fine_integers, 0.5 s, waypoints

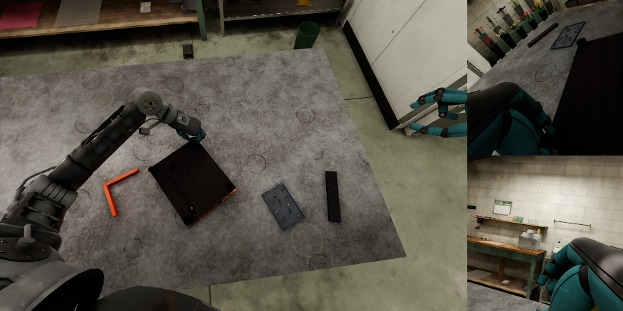R 610 -271 351, 14 70 -71, 72 42 56, 33, tips 15 23 124, 24 70 125, 6 71 125, -10 40 66. L 450 291 69, 0 0 -100, -26 96 0, 14, tips 15 -30 124, 24 -59 125, 6 -60 125, -10 -43 56. Base. Camera 211 22 738, 33 14 -93, 40 -92 0
60964,-27067,35074,-11568,-24904,-11101,3252,1535,2293,12449,2360,7035,12534,647,7055,12494,-1012,4009,6591,44986,29107,6929,-4174,31106,53,1432,1454,-3039,12395,2387,-5937,12520,645,-6006,12482,-1006,-4346,5569,0,0,0

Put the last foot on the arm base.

60965,-27067,35074,-11568,-24904,-11101,3249,1519,2335,12477,2356,7031,12536,665,7082,12498,-1014,4008,6600,44960,29198,6601,-4185,31107,54,46,1614,-4348,12073,2229,-5228,12324,605,-5404,12208,-1005,-4354,5571,6,3,2
